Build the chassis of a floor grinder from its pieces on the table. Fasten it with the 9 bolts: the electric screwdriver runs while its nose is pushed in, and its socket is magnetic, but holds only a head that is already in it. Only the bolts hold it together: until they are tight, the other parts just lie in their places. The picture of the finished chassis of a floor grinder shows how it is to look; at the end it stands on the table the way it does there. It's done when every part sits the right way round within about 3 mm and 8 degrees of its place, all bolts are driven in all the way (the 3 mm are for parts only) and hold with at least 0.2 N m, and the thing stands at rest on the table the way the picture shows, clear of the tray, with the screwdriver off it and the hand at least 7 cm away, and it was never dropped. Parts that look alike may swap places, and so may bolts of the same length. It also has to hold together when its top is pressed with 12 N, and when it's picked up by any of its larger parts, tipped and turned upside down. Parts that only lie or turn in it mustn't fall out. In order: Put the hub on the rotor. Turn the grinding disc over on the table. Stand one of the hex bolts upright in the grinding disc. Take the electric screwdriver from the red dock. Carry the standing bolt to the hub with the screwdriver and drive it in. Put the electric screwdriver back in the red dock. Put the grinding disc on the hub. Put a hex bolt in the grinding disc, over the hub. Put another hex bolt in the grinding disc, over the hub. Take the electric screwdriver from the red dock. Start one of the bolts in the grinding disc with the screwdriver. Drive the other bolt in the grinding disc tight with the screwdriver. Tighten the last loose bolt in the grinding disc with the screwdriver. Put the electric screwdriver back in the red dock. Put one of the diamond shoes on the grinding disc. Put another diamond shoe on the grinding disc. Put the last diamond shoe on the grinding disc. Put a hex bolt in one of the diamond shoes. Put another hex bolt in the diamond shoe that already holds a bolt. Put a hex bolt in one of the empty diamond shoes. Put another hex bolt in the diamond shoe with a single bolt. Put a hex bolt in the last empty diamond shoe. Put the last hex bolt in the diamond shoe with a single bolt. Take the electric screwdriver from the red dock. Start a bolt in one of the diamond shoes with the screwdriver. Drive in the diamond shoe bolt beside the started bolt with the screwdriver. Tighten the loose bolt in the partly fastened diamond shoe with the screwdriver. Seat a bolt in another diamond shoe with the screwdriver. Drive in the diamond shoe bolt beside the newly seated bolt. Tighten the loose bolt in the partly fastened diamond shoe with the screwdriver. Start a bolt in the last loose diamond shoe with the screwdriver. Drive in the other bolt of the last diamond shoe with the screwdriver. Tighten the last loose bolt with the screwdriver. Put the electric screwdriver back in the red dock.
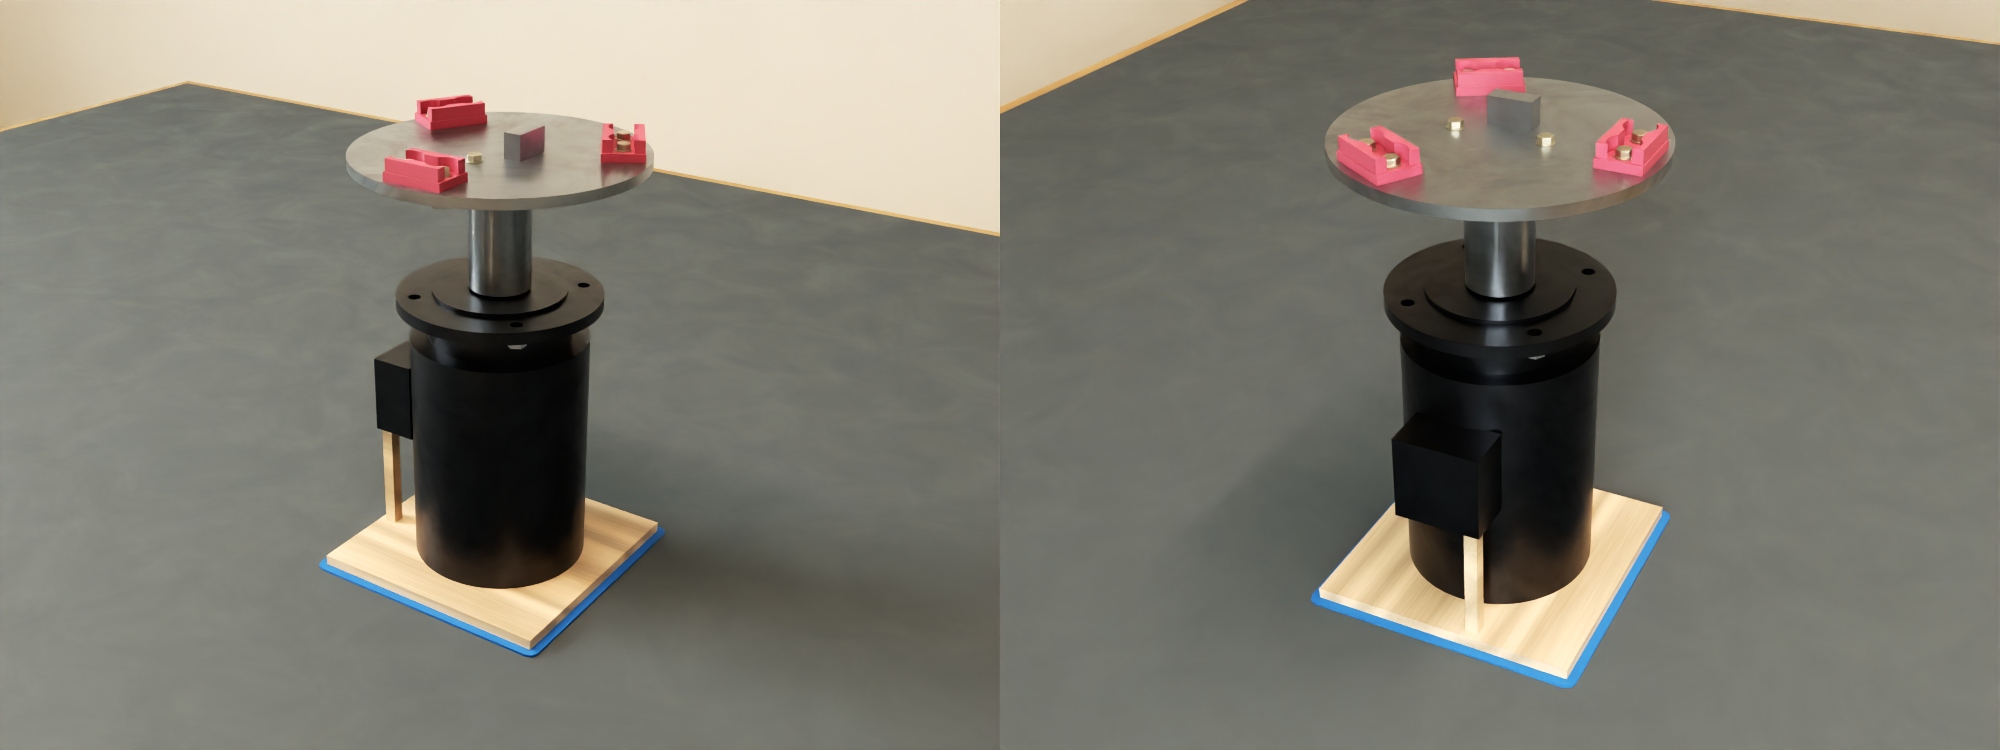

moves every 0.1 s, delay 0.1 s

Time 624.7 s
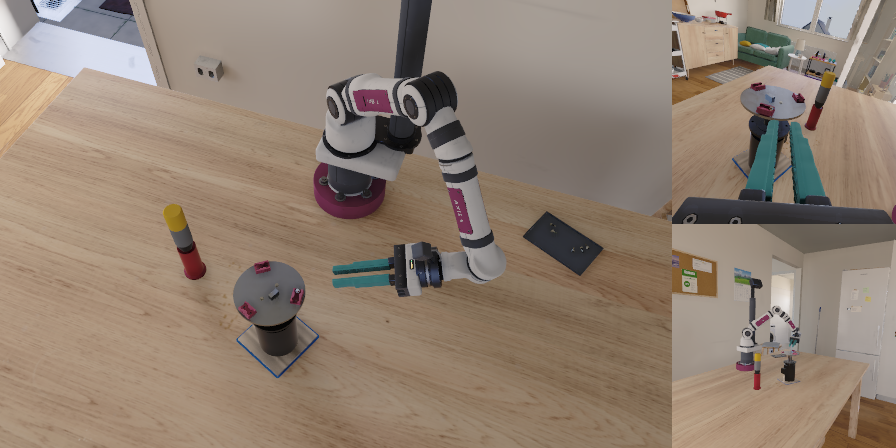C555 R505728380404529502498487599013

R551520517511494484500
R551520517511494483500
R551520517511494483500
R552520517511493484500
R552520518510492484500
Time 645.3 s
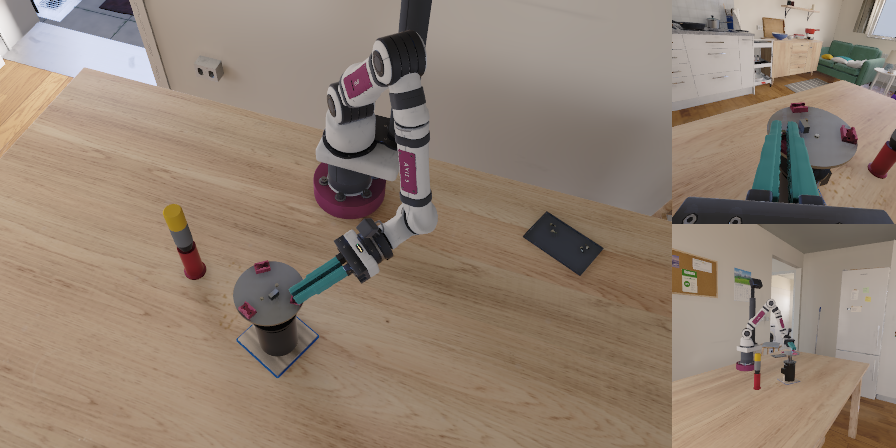C555 R483727369416525451449501586006

hold
hold
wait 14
R500500501500500500514
R500500501500500500507
R500500500
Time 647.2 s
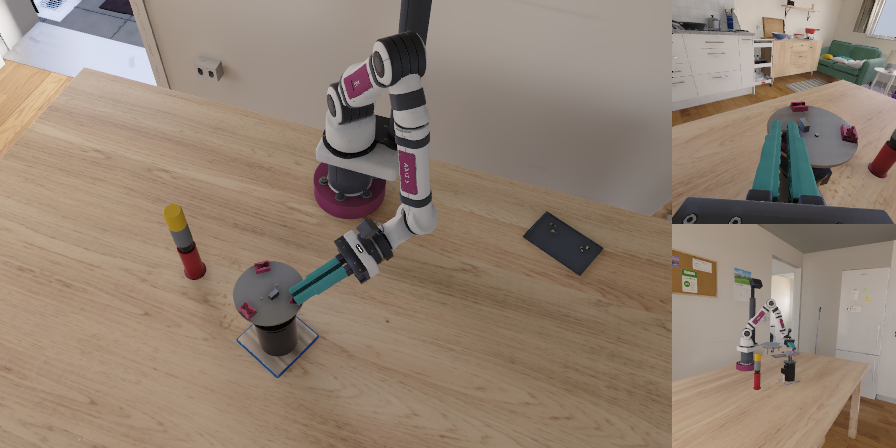C555 R483728369417525451449501586006

hold
hold
hold
hold
hold
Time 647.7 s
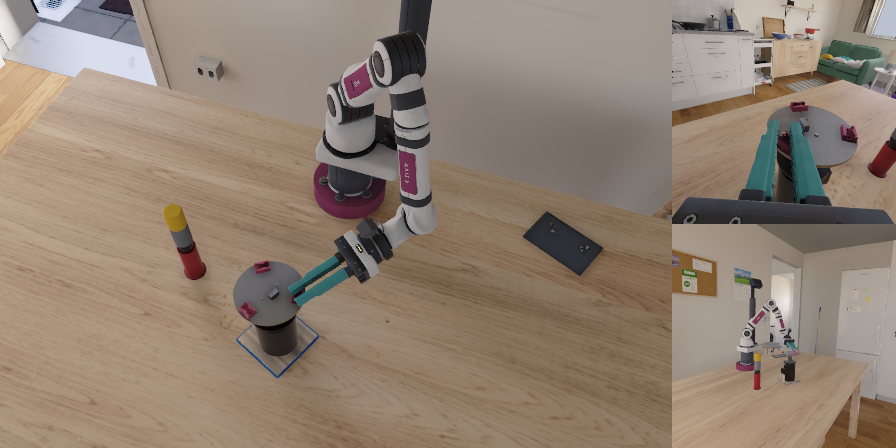C555 R483728369417525451449501586013

hold
hold
hold
hold
hold
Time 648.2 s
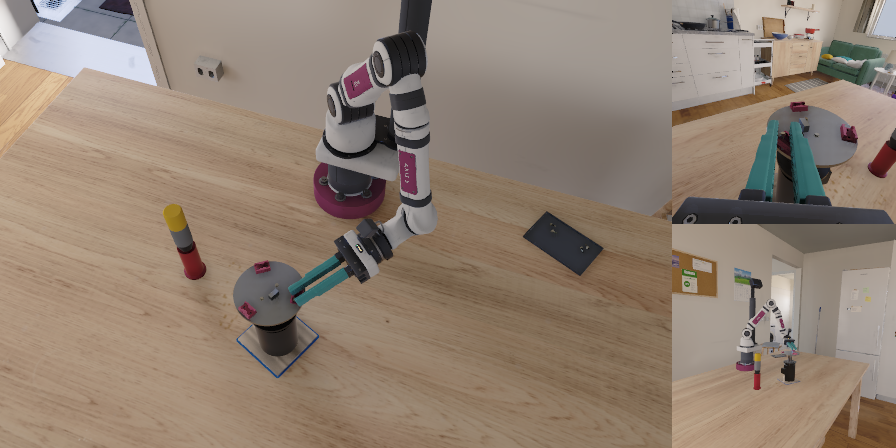C555 R483728369417525451449501586013

hold
hold
hold
hold
hold
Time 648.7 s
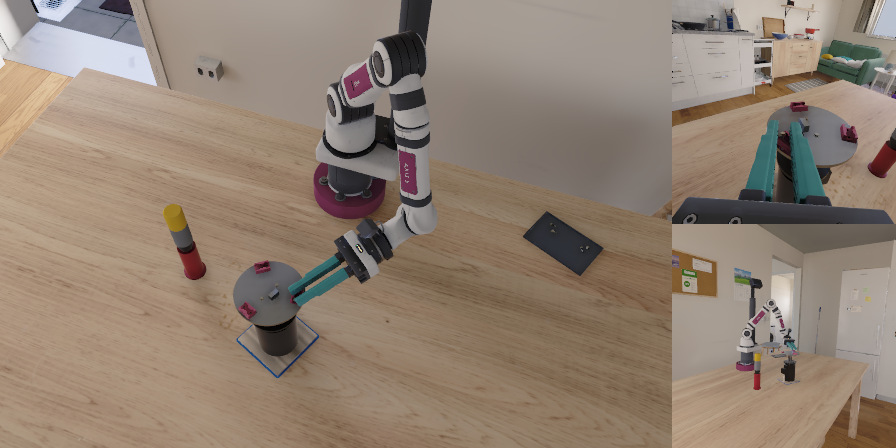C555 R483728369417525451449501586013

hold
hold
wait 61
R500498500
R501495500
R504490501500500499500
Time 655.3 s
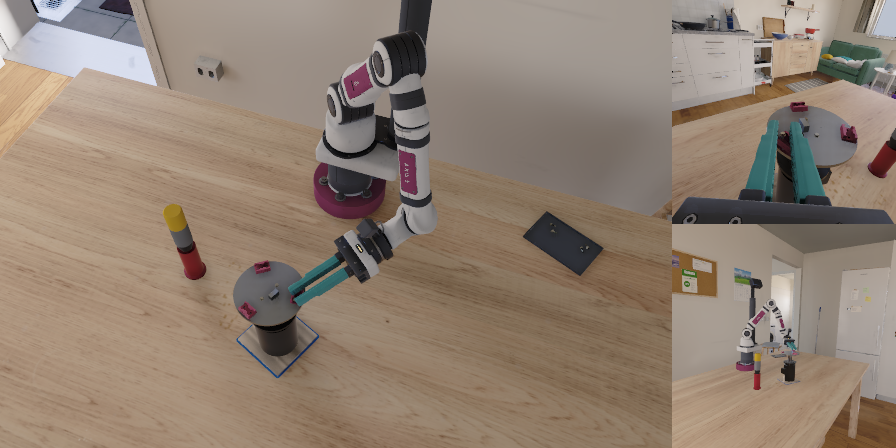C555 R483727369417525451449501586013

R510487504499500498500
R525491510497501495500
R539498517496501492497
R546504522495502489507
R548510525495504486500
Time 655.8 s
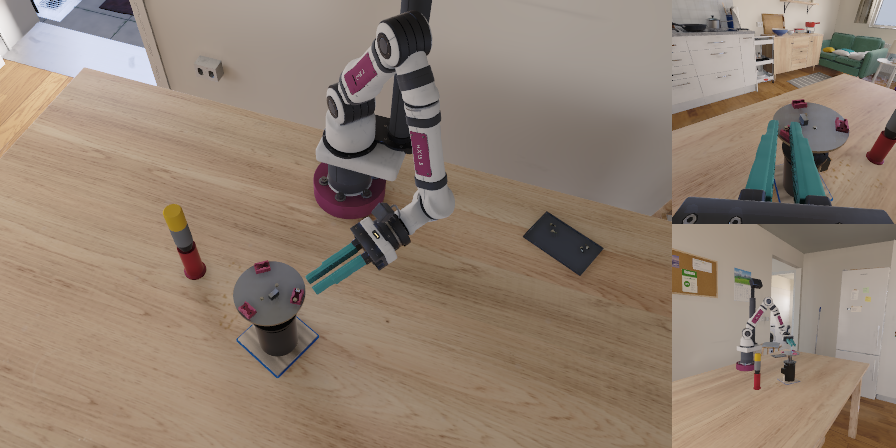C555 R493723373418529450450507586013

R549515525496506484500
R549519525497507483500
R549520525498508483500
R549521524498509482500
R548521524499509482500
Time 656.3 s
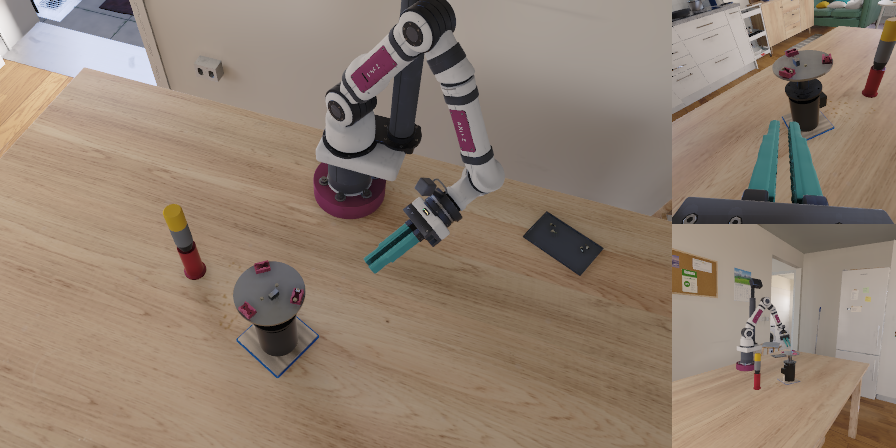C555 R521732388424548456465527590010

R548522525500509483500
R549521526500508483500
R549520526500508483500
R549520526501508483500
R550520526502508483500
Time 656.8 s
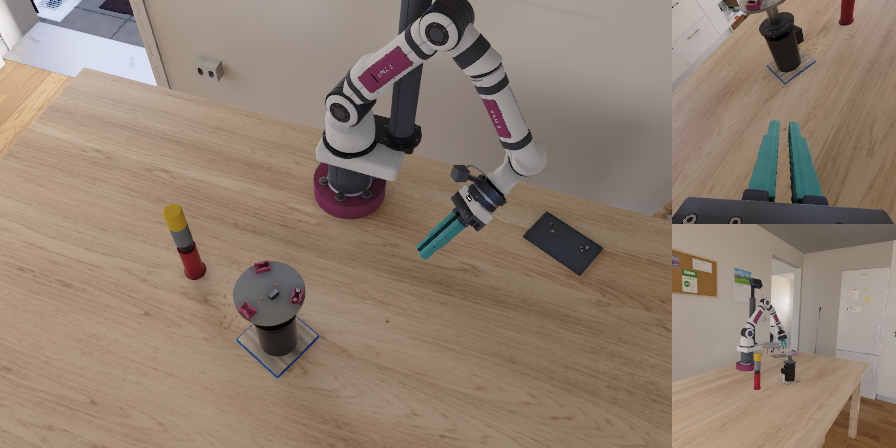C555 R546743402435568465488536593010

R550520526503509483500
R550519527503509484500
R550520527504509484500
R550520527504508484500
R551519527504508484500
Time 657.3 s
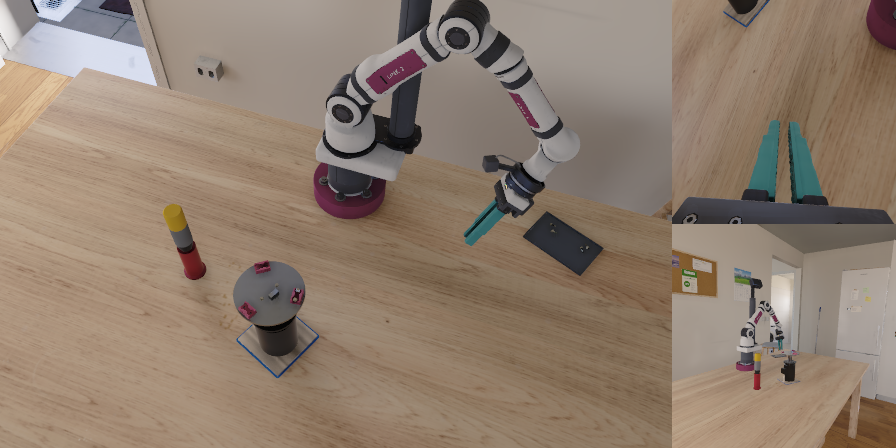C555 R572753416452585477512532594010

R551519527505509485500
R551520527505509485500
R551520527505508485500
R551519527505508485500
R551519526506508485500
